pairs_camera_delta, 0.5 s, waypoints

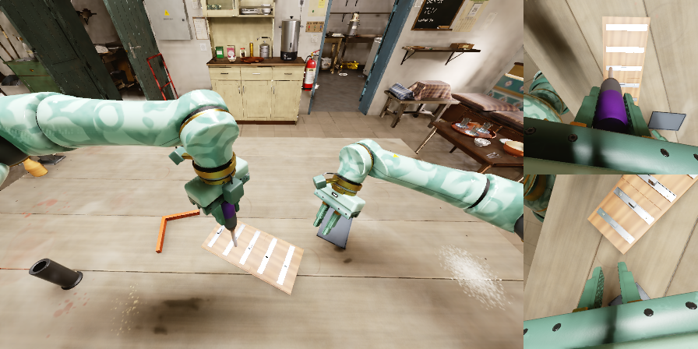R 169 145 488, -30 88 36, -51 -47 72, 22. L -75 84 386, 1 73 68, 62 -54 57, 33. Base. Camera 1334, 0 -73 -68

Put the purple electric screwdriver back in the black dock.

R: position x=+97 y=-27 z=-55 rotation rx=+4.9 ry=+16.5 rz=+0.0 grip=+6 | L: position x=-113 y=+0 z=-20 rotation rx=-0.4 ry=-13.5 rz=-12.3 grip=-10 | base forward=+0 left=+0 turn_left=+0.0
